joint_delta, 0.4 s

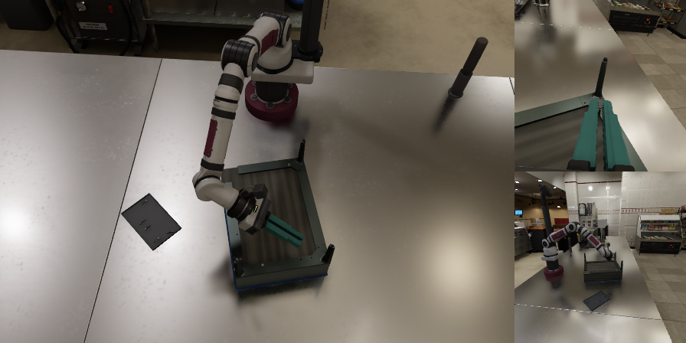R joints 13 57 75 47 82 25, 544 90 145, 25 84 -48, 97 -25 7, 6. Camera 981 36 1108, -54 -5 -84, -8 100 0

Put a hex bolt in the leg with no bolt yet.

R479579471596525473494
